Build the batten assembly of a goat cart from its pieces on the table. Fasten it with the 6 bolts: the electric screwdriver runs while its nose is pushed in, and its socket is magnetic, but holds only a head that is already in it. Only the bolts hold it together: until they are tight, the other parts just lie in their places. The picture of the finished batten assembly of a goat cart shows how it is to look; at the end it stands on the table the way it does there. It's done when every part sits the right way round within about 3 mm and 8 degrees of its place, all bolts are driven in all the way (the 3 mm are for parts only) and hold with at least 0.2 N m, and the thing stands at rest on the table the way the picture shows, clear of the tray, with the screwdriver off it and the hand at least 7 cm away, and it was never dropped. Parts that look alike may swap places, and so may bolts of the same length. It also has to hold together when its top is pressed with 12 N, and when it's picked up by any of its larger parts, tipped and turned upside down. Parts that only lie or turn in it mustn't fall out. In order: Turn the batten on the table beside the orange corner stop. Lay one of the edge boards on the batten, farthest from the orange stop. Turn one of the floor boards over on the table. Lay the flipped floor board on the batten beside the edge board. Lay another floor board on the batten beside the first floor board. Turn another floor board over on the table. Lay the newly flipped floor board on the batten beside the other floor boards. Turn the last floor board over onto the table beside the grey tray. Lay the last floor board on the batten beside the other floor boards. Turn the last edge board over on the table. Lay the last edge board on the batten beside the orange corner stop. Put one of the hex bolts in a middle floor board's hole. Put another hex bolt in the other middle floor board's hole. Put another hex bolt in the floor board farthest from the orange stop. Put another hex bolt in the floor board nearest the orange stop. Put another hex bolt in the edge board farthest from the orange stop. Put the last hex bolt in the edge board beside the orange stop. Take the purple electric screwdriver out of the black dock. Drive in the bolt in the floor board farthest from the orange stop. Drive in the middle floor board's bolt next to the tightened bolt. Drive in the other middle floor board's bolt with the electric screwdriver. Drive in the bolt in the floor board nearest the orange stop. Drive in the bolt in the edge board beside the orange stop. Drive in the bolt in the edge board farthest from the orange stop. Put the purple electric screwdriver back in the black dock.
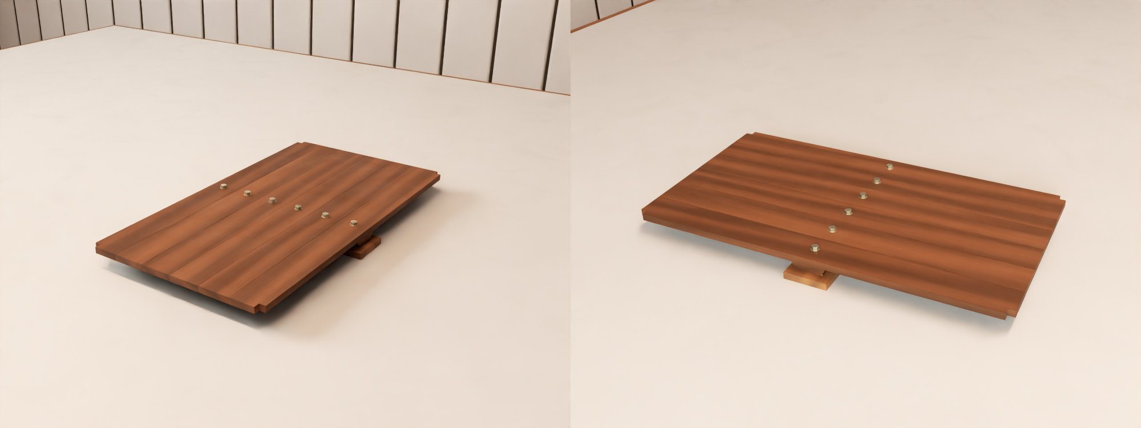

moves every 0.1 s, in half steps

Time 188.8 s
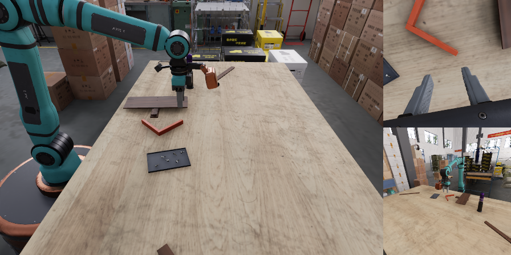C535 R487617454500600501510499600046

R487510371498520500500
R491514372498522500500
R494516373498524500500
R490514374498526500500
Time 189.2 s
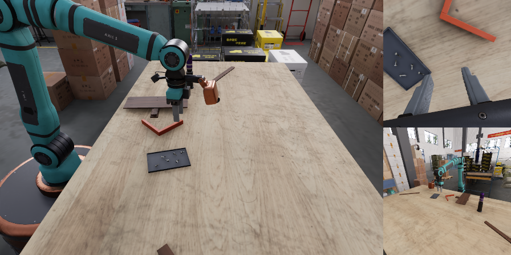C535 R486619431500600501523499597046

R486510372498526499500
R486506369498526499500
R490504366497526499500
R489506366498526501500
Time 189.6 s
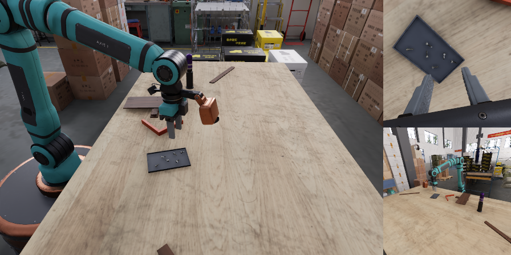C535 R484621408501600500538499592046

R488506366498526501500
R488506369498526501500
R490504370497526499500
R493508369498526501500
